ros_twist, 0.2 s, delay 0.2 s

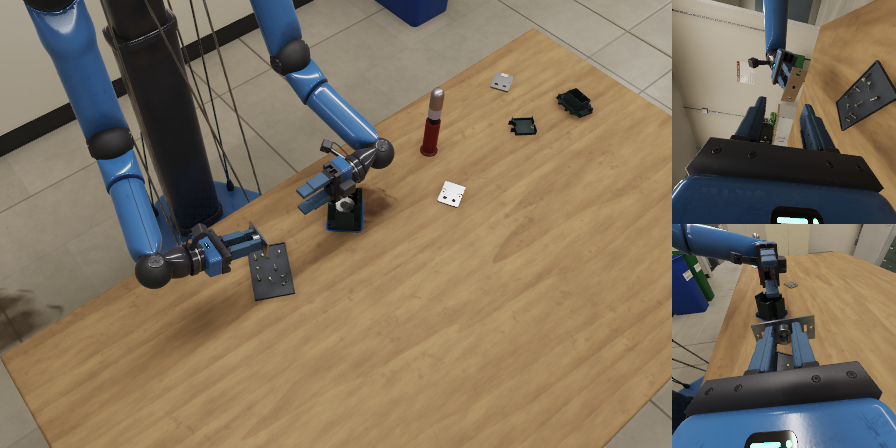R 493 -110 161, 13 96 -26, 99 -10 13, 24. L 490 40 180, 0 -100 0, 0 0 -100, 49. Base. Camera 1246 -477 1359, -45 37 -81, 63 77 -1

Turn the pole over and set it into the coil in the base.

right_twist: {linear: {x: -0.004, y: 0.156, z: 0.027}, angular: {x: 0.39, y: 0.20, z: 0.17}}
right_gripper: {position: 0.000}
left_twist: {linear: {x: 0.000, y: 0.000, z: 0.000}, angular: {x: 0.00, y: 0.00, z: 0.00}}
left_gripper: {position: 0.049}
cmd_vel: {linear: {x: 0.000, y: 0.000}, angular: {z: 0.00}}
